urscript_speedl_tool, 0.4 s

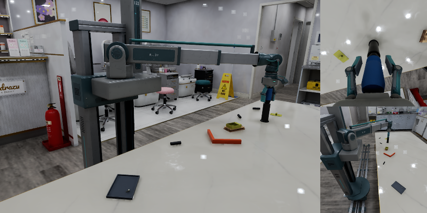R 635 289 1216, 0 100 0, -91 0 -40, 62. Base. Camera 425, 0 27 96, 100 0 0

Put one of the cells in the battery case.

speedl(in_tool([0.000, 0.000, -0.044, 0.00, 0.00, 0.00]), a=5)
rq_move(90)
set_base([0.000, 0.000, 0.000])
